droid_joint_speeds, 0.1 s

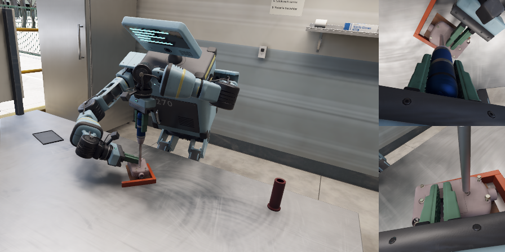R joints 93 15 -69 58 -52 89 -95, 498 11 52, -59 72 -37, 77 64 1, 7. L joints 128 15 -81 86 96 -100 -138, 524 34 214, 1 -1 -100, -49 -87 0, 33. Torso joints 345. Base. Camera 1410 498 603, -90 -28 -35, -33 94 10

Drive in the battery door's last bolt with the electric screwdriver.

[0.00, 0.00, 0.00, 0.00, 0.00, 0.00, 0.00, 1.00, -0.01, 0.01, -0.01, 0.02, -0.01, 0.01, 0.01, 1.00, 0.000, 0.000, 0.000, 0.00]
